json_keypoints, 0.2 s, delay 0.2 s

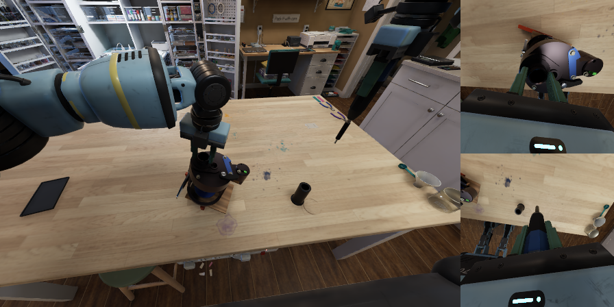R 539 -388 384, 0 0 -100, 39 -92 0, 32. L 518 35 217, 6 18 -98, -29 -94 -19, 38. Base. Head -6 45. Camera 202 -9 538, 70 -8 -71, -11 -99 0
{"right": {"points": [539.5, -388.4, 504.3, 528.8, -364.5, 384.4, 549.1, -411.9, 384.2]}, "left": {"points": [510.4, 13.7, 335.0, 509.6, 7.5, 211.7, 526.7, 62.1, 222.6]}, "base": [0.0, 0.0, 0.000], "head": [-0.110, 0.784]}

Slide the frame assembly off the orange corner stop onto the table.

{"right": {"points": [537.9, -387.9, 506.2, 533.4, -378.0, 386.3, 541.7, -397.3, 386.2]}, "left": {"points": [509.4, 13.3, 342.8, 510.6, 12.6, 220.6, 524.1, 56.6, 229.4]}, "base": [0.0, 0.1, 0.000]}
